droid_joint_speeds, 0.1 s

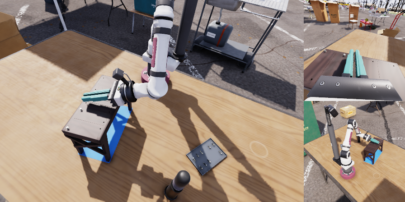R joints -26 36 112 -107 90 -59, 435 -49 218, 41 -86 -30, -90 -43 0, 6. Camera 645 293 619, -59 -28 -76, -49 87 7

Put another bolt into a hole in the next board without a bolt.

[0.00, 0.03, 0.01, -0.01, -0.01, 0.05, 0.96]
